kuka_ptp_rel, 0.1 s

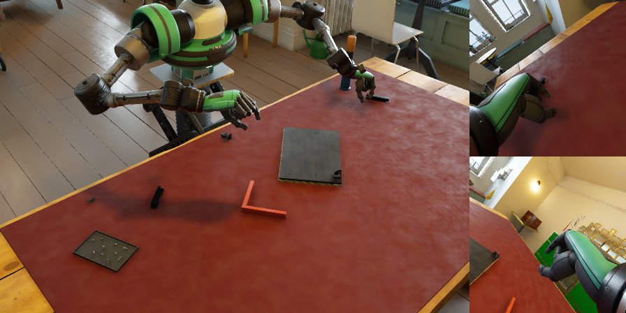R joints 40 67 -18 102 116 -39 -45, 589 -253 1045, 50 45 -74, 49 57 66, 18, tips 16 24 124, 15 70 125, 6 44 74, -10 41 66, -21 39 59. L joints 49 73 -53 112 29 -95 120, 492 451 827, 21 10 -97, -15 -98 -14, 13, tips 15 -27 125, 15 -66 125, 7 -43 74, -10 -40 66, -21 -39 60. Torso joints 206. Base. Camera 1410 -1023 1720, -62 54 -58, 66 75 0

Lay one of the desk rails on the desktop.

R: GRIP(18.4)
L: PTP_REL {A1 -0.73, A2 1.20, A3 0.92, A4 -0.97, A5 2.15, A6 -0.09, A7 2.64}
L: GRIP(12.1)
